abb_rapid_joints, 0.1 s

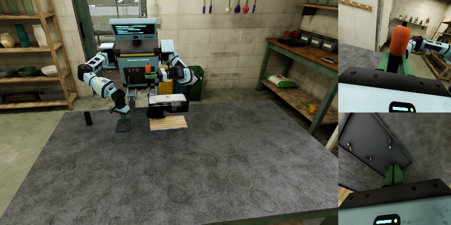R joints 117 24 -108 83 -84 71 86, 544 -121 776, -8 5 -100, -49 -87 0, 2. L joints 87 35 -38 95 -55 52 -50, 567 66 1117, 9 -100 0, -100 -9 0, 29. Torso joints 374. Base. Camera 1752 76 1593, -84 9 -54, 11 99 0
T_ROB_R: MoveAbsJ [117.5,24.4,-108.4,83.0,-83.9,70.8,86.3], vmax, fine, tool0;
T_ROB_R: g_MoveTo 1.7;
T_ROB_L: MoveAbsJ [86.7,34.6,-37.7,94.7,-55.0,52.5,-50.0], vmax, fine, tool0;
T_ROB_L: g_MoveTo 29.0;
Set_torso [373.9];
Set_base [0.0,0.0,0.0];

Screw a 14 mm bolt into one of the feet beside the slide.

T_ROB_R: g_MoveTo 0.0;
T_ROB_L: MoveAbsJ [86.4,34.5,-37.7,94.7,-55.0,52.5,-50.4], vmax, fine, tool0;
T_ROB_L: g_MoveTo 0.5;
Set_base [-0.1,-0.2,0.0];
